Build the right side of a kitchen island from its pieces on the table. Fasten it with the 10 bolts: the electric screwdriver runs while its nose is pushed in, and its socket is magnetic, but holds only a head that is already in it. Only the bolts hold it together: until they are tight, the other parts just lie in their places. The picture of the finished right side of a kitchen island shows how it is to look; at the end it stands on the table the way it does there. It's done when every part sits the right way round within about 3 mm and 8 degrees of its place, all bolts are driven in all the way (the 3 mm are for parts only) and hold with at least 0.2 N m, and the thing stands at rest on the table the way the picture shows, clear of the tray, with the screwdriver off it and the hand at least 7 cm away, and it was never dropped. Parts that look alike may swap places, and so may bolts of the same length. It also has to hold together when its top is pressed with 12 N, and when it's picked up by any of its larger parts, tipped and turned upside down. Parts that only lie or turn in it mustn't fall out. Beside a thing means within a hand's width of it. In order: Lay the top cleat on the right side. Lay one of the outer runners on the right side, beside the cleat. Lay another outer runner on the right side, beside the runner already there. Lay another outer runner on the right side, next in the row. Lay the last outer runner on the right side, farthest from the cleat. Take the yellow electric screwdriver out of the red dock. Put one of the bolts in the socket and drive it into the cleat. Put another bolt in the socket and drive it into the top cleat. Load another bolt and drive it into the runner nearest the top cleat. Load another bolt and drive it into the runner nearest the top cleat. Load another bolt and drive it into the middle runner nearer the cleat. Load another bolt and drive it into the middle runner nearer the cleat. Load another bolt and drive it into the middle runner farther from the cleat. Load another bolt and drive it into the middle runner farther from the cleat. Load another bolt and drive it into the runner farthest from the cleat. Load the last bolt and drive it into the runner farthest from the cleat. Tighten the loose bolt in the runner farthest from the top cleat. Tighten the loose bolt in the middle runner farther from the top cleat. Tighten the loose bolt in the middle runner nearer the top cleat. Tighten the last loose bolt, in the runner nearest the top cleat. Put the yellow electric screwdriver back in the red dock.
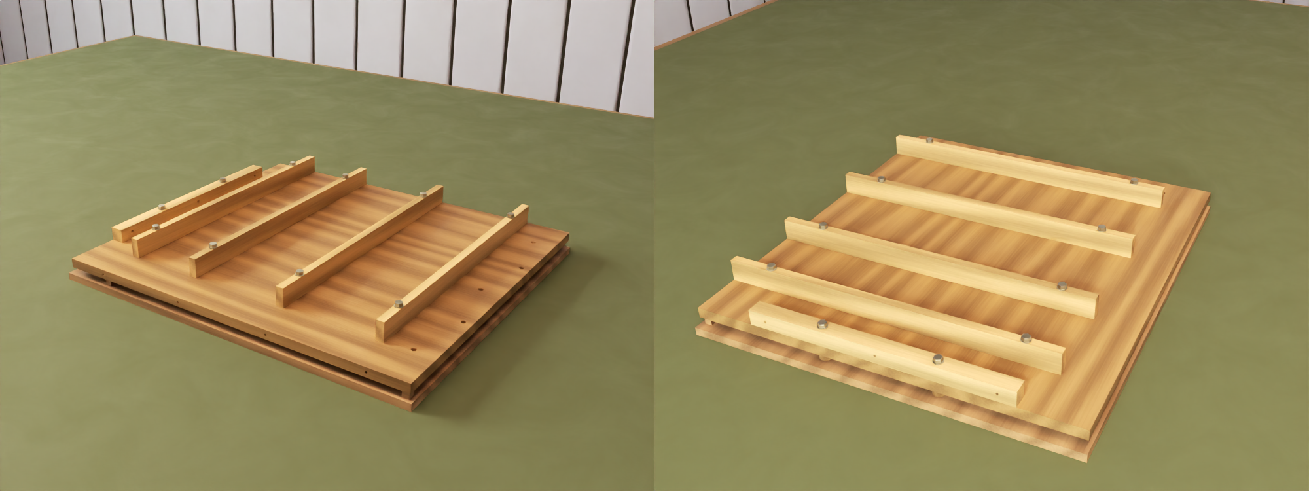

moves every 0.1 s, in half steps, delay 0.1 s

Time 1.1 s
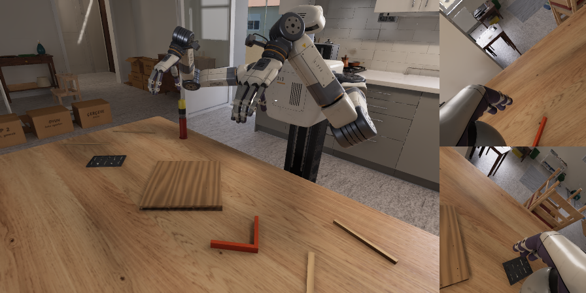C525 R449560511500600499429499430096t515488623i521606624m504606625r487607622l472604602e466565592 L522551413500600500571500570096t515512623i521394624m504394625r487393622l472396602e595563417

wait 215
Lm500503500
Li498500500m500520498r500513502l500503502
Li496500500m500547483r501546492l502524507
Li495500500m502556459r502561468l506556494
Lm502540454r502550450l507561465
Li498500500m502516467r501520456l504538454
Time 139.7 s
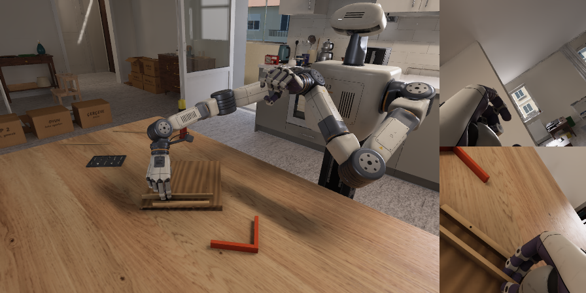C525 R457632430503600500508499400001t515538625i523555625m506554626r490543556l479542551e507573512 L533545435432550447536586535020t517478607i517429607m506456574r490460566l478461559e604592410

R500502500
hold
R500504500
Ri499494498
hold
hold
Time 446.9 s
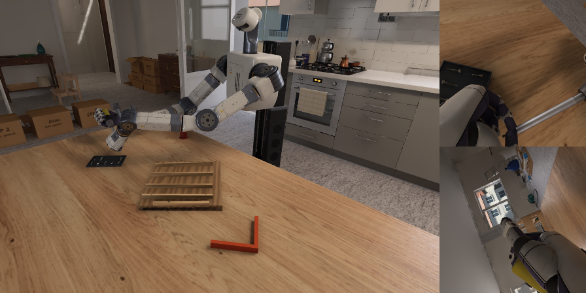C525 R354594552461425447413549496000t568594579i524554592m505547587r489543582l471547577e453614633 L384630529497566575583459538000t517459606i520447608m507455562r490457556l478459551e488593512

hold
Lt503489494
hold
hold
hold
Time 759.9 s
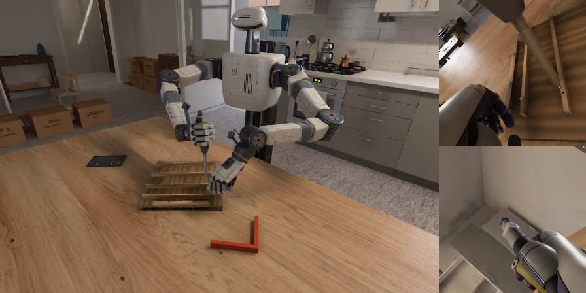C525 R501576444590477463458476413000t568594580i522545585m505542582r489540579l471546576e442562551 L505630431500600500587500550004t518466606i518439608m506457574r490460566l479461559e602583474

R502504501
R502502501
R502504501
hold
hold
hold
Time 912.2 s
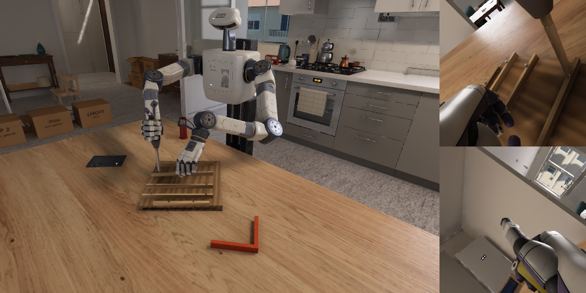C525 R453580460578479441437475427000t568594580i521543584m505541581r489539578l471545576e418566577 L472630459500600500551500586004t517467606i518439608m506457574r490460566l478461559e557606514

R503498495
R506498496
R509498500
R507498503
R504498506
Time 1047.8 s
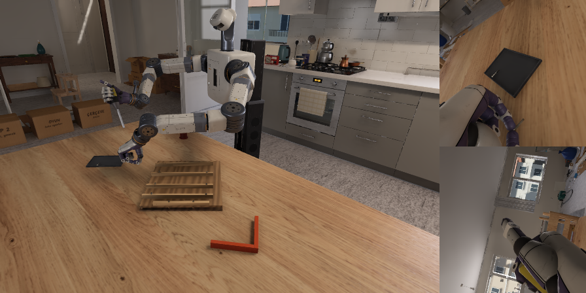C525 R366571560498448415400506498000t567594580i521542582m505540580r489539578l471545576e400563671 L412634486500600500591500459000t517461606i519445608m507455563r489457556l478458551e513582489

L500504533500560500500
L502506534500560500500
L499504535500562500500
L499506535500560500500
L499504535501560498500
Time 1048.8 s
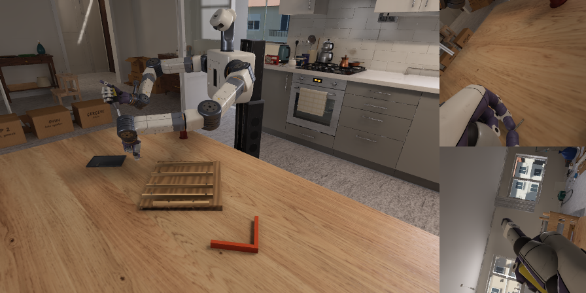C525 R366571560498448415400506498000t567594580i521542582m505540580r489539578l471545576e400563671 L412636502500600500515500401000t517461606i519445608m507455563r489457556l478458551e489582499

L500506533500558500500
L499514526500546500500
L501528516501528498500
L502532505
hold
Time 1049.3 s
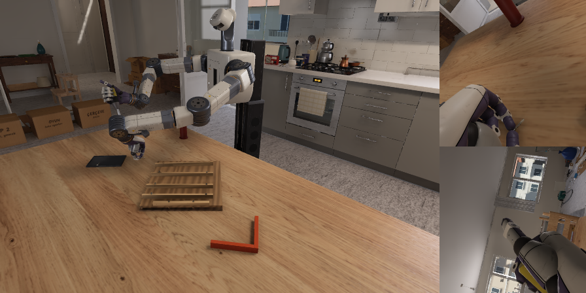C525 R366571560498448415400506498000t567594580i521542582m505540580r489539578l471545576e400563671 L412641507500600501482501402000t517461606i519445608m507455563r489457556l478458551e480582505

L500506500498500499500
hold
hold
hold
Lt500496498
Lt500498499i501502499
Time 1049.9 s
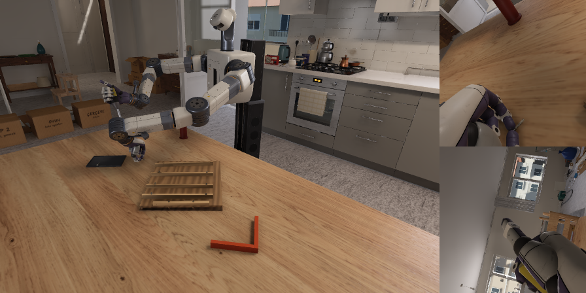C525 R366571560498448415400506498000t567594580i521542582m505540580r489539578l471545576e400562671 L412641507501600500482500402000t517461606i519445608m507455563r489457556l478458551e479582506

Lt500501500i500499500
Lt500503500i500497500
Lt500504500i499496500
Lm500500502r500501501l500501501
Lt500503500m500501506r501503503l500500503
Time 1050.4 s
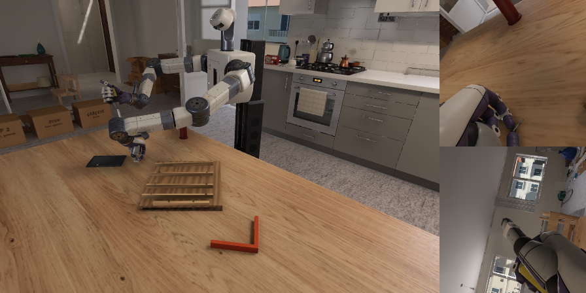C525 R366571560498448415400506498000t567594580i521542582m505540580r489539578l471545576e400562671 L412641507501600500482500402000t517464606i518441608m507455563r489457556l478458551e479582506

Lm500502507r500502506l500501503
Lt500501501m500501507r500501504l501502506
L502494501t500501501m500500505r500500503
L502484501r500500502l500500503
L500468500m500500502r500500502l500500502
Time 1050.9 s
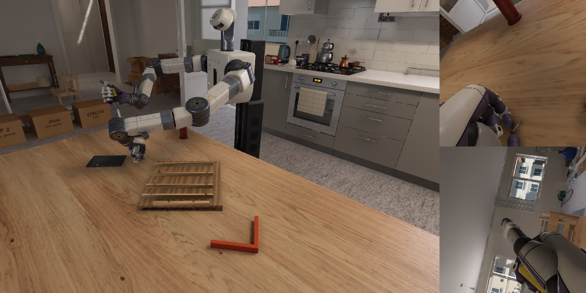C525 R366571560498448415400506498000t567594580i521542582m505540580r489539578l471545576e400562671 L412641507501600500482500402003t517466606i518440608m507457572r490460562l479461557e480582505

L500456500m500500502r500500502
L500462500500470500500r500500502
L500480500499428502500r500500502l501500501e578512450
L503498499500394500500r500500502
L503500499502382501500
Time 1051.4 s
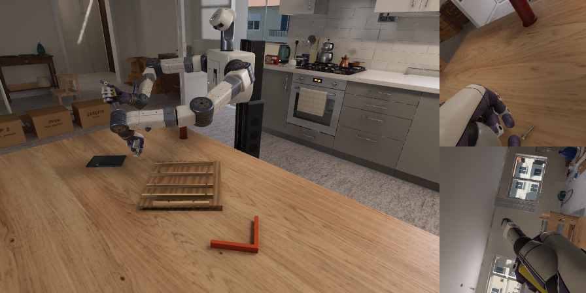C525 R366571560498448415400506498000t567594580i521542582m505540580r489539578l471545576e400563671 L412634507500600499511499401003t517466607i518440608m507457574r490460565l479461559e492582497

L502500501501380503500e617512453
L499498502501382503500
L501500503501390503500
L501500503501400503500
L502502501501406503500
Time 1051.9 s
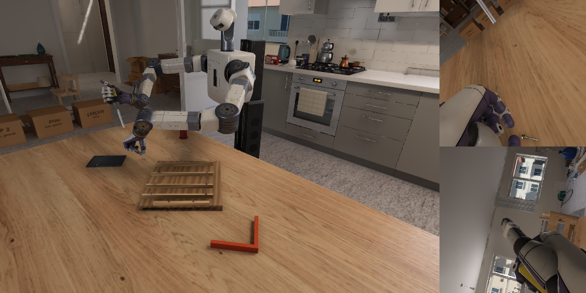C525 R366571560498448415400506498000t567594580i521542582m505540580r489539578l471545576e400563671 L412634507501600500587499451003t517466607i518440608m507457574r490460566l479461560e514583489

L499500502501410503500
L499500502501408503500
L501498503500402500500
L499498502500394500500
L500500500500386500500
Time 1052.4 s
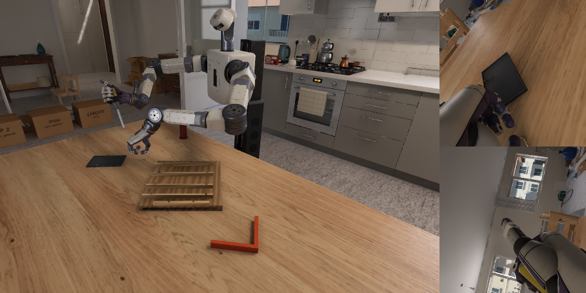C525 R366571560498448415400506498000t567594580i521542582m505540580r489539578l471545576e400563671 L412634507500600500597500525003t517466607i518440608m507457574r490460566l479461560e515586490

L498500499498380499500
L500500500498380499500
L500500500498378499500
L510498502499400497500
L529492504499440497500
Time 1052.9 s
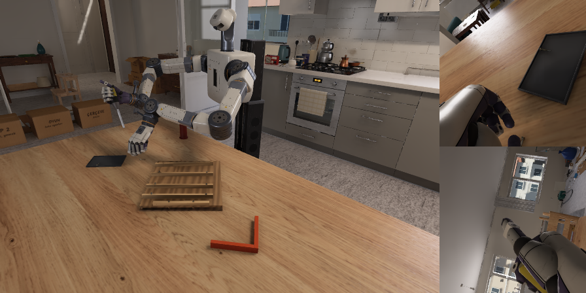C525 R366571560498448415400506498000t567594580i521542582m505540580r489539578l471545576e400563671 L412634507498600500534500594003t517466607i518440608m507457574r490460566l479461560e498596501

L544488505
L549488503
L538492504
L521496503
hold
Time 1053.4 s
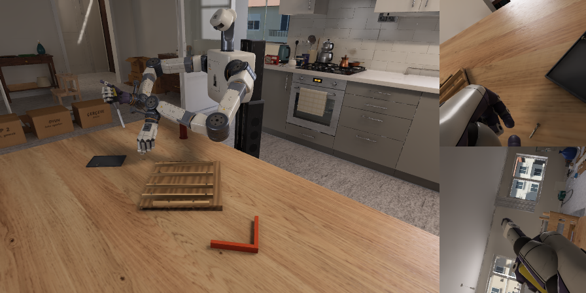C525 R367571560498448415400506498000t567594580i521542582m505540580r489539578l471545576e400563671 L421632508499600499518501598003t517466607i518440608m507457574r490460566l479461560e502597500

hold
L500500500
hold
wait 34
R497508492499500493500 L498502499500496500500
R492524479497502483500 L494506499500488500500
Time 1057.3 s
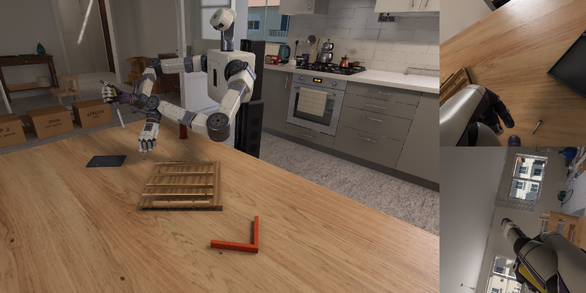C525 R366571560498448415400506498000t567594580i521542582m505540580r489539578l471545576e400563671 L421632508500600500518500598003t517466607i518440608m507457574r490460566l479461560e501597500

R485548460495502469500 L489510499500480500500
R479568446493502457500 L485514500500472500500e467504520
R474580437490502449500 L481516498500466500500
R476584434492504446500 L478518499500462500500e454494523
R476584434490504445500 L480524500500464500500e458490518
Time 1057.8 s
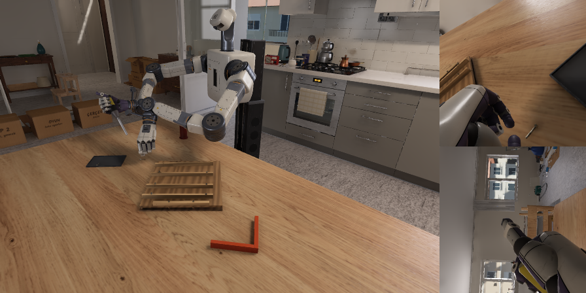C525 R361585549481445418406535498000t567594580i521542582m505540580r489539578l471545576e402573658 L418635508500600500498500600003t517466607i518440608m507457574r490460566l479461560e494598505

R476582434491504443500 L485528500500470500500
R476580438492504446500 L491530500500480500500
R479572440493502448500 L496526500
R481562450494502455500 L500518500500498500500
R485544460494502464500
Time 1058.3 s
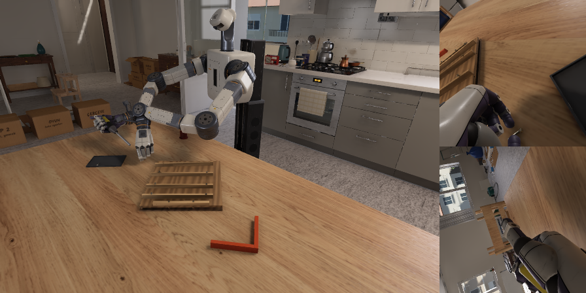C525 R355605534457453423430571496000t567594580i521542582m505540580r489539578l471545576e409582642 L415641508500600500480500598003t517466607i518440608m507457574r490460566l479461560e489598508

R491528476498502477500
R496510489
hold
hold
hold
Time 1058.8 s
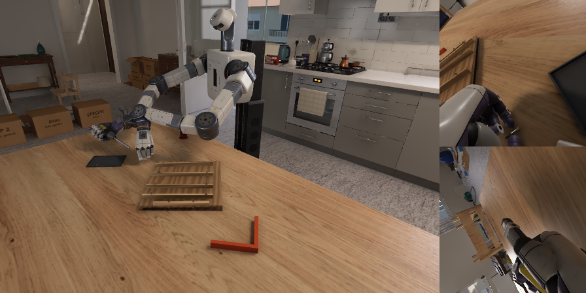C525 R353610530450457425439579495000t567594580i521542582m505540580r489539578l471545576e411583639 L415642508500600500480500598003t517466607i518440608m507457574r490460566l479461560e489598508

hold
L500500500
hold
L500502500
L500504500
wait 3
L500504500t501497498i501502499m500500499r500500499l500500499
Lt501495497i501505498m500500497r500500497l500500497
Lt501494497i501506498
Lm500500497r500500497l501500497
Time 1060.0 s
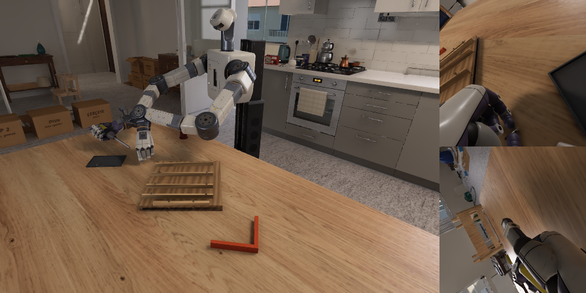C525 R353610530450457424439579495000t567594580i521542582m505540580r489539578l471545576e411583639 L415642507500600500480500598000t518462604i519444606m507457572r490460563l479461557e489599508

Lt500497499m500500497r500500497l501499498
L501502503t500498500i500502500m500500497l501499498
Lm500500497r500500497l500500498
Lm500500497l500500498
Lm500500497r500499497l500500498
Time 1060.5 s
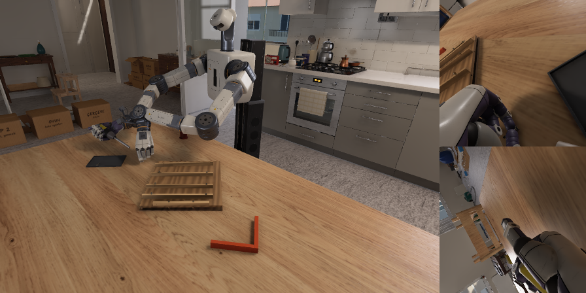C525 R353610530450457424439579495000t567594580i521542582m505540580r489539578l471545576e411583639 L415642508500600500480500598000t518460604i519446606m507457567r490460560l479460554e489599508

Lt500500501i500501501m500500497l500499498
Lt500501501i500500501m500499499r500498499l500499499
Lt500499500i500501500m500499501r500499501l500500501
Lt500497499i501503499m500499500r500499500l500500501
Lt500496499i501504499m500499499r499499499l500499499
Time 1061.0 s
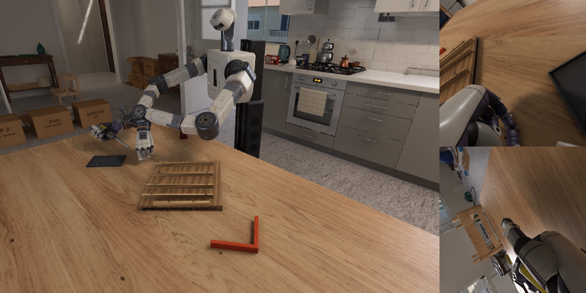C525 R353610530450457424439579495000t567594580i521542582m505540580r489539578l471545576e411583639 L415642508500600500480500598000t518460604i519446606m507456566r490458558l479459553e489599508

Lm500500498
Lm500500498r500499498
Lt500496498i500505498l500500499
hold
Le503528521
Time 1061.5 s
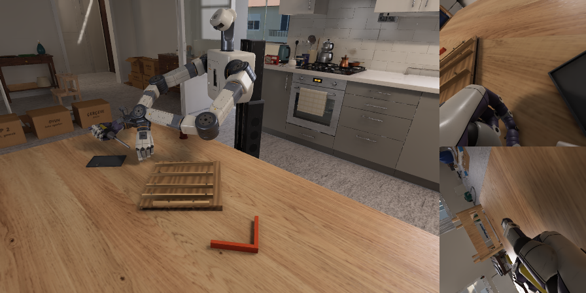C525 R353610530450457425439579495000t567594580i521542582m505540580r489539578l471545576e411583639 L415642508500600500480500598000t518459605i519446607m507455563r490457556l478458551e489599508

hold
Lt500498500i500502499
Lm500500502r500500501l501500501
Lm500500503r500501502l501501502
Lr500501503
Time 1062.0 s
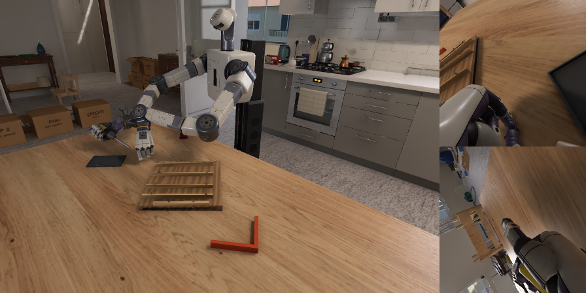C525 R353610530450457425439579495000t567594580i521542582m505540580r489539578l471545576e411583639 L415642508500600500480500598000t518459605i519446607m507455565r490458557l478459552e490602511

L500498500l500501502e497490492
L501490498m500501501e497478483
L498484499498504504500
L496480500498510508500i500503498
L492482507494522517500i501504498
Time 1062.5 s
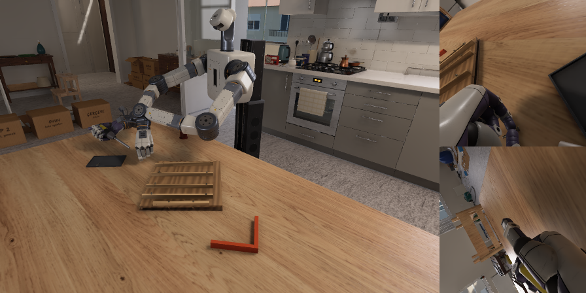C525 R353610530450457424439579495000t567594580i521542582m505540580r489539578l471545576e411583639 L414640508498600499483500599000t518459605i519446607m507456566r490458559l478460554e490599508

L489486510491532524500t500497499m499499499r500500499l501500499
L487490514488540530500t501496498i501505498l500499498e550496468
L485490513489544533500i501505497m500499498r499499498
L485488513489546534500t501495497i501506497m500500498
L485488513489546534500m500500498r500499498l500499499
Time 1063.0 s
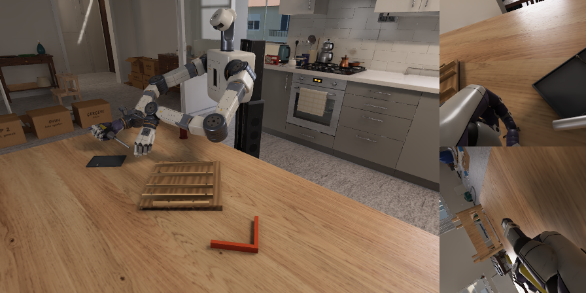C525 R353610530450457424439579495000t567594580i521542582m505540580r489539578l471545576e411583639 L410637510474596495514508599000t518459606i519447607m506455564r490458557l478459552e501598501

L485488513489544534500
L485490513489542533500
L481490513492534527500
L476488513495524520500
L479490512
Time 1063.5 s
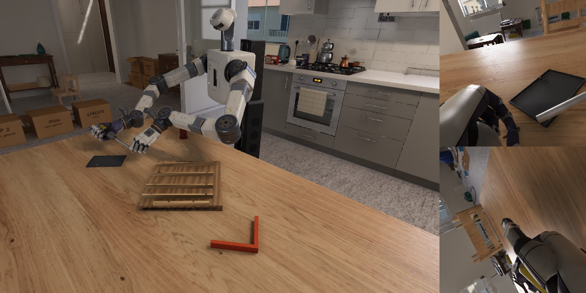C525 R353610530450457424439579495000t567594580i521542582m505540580r489539578l471545576e411583639 L405634514451587500539522589000t518459606i519447607m506455563r490457556l478458551e512598497

L485494509
L489496506
L491498505
hold
L499496502m500499499
